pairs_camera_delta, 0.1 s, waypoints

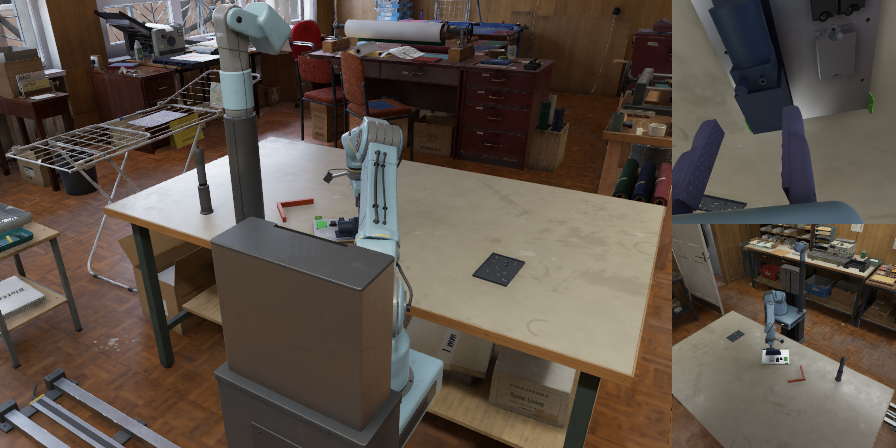R 70 -63 1657, 3 90 44, -10 -44 89, 47. Base. Camera 1543, -2 -90 -44

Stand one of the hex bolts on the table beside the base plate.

position x=+1 y=+1 z=-1 rotation rx=-0.7 ry=-0.2 rz=+0.4 | base forward=+0 left=+1 turn_left=+0.0
